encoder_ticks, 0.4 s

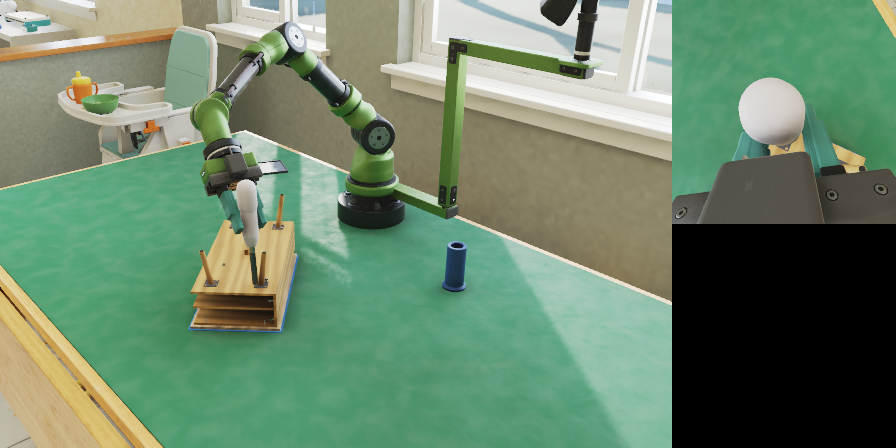R joints 23 40 48 83 0 59 -92, 503 213 208, 12 70 -71, 98 -17 0, 33. Camera 1105 1139 717, -59 -68 -42, -76 66 0
2313,2503,2592,2988,2052,2715,1001,33

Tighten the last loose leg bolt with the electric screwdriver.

2334,2479,2598,2964,2041,2773,989,0
